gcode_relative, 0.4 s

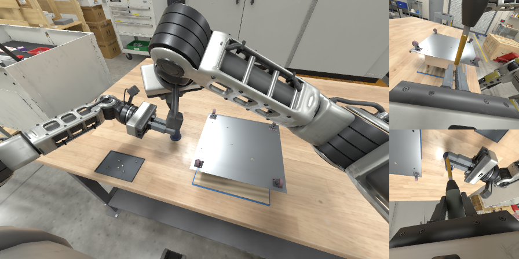R 429 169 287, 56 36 -74, -53 85 1, 34. L 429 182 153, 4 -97 -24, -100 -4 -1, 7. Base. Head 16 46. Camera 118 22 508, 67 19 -72, 27 -96 0

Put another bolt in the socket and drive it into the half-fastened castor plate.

T1 G91 G1 X0.0 Y0.0 Z0.0 A0.0 B0.0 C0.0 S0.0
T2 G91 G1 X0.1 Y0.6 Z0.5 A0.0 B0.0 C0.0 S13.4
